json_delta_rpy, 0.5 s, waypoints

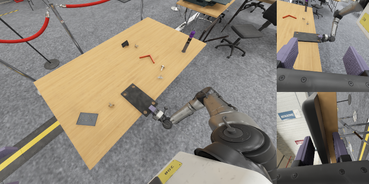R 342 -257 767, 98 20 0, 0 0 -100, 40. L 381 318 1169, 0 -100 -9, -100 0 7, 94. Base. Head -36 62. Camera 212 -37 1512, 37 -27 -89, -59 -81 0

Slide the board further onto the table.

{"right": {"position": {"x": -10.0, "y": -2.4, "z": -1.2}}, "left": {"position": {"x": -0.1, "y": -0.1, "z": 0.0}}}
